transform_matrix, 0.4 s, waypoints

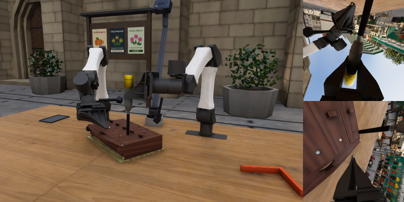R 433 -32 109, 49 59 -64, 37 53 76, 2. L 426 58 232, 37 -93 4, 93 37 4, 29. Camera 1119 433 368, -91 -37 -19, -38 93 1
right matrix: -0.792 0.369 0.485 0.433 0.609 0.529 0.591 -0.032 -0.038 0.764 -0.644 0.109; gripper: 0.002
left matrix: 0.048 0.928 0.370 0.426 -0.019 0.371 -0.928 0.058 -0.999 0.037 0.035 0.232; gripper: 0.029

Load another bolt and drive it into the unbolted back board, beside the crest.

right matrix: -0.863 0.270 0.427 0.408 0.502 0.559 0.660 0.008 -0.060 0.784 -0.618 0.114; gripper: 0.000
left gripper: 0.024
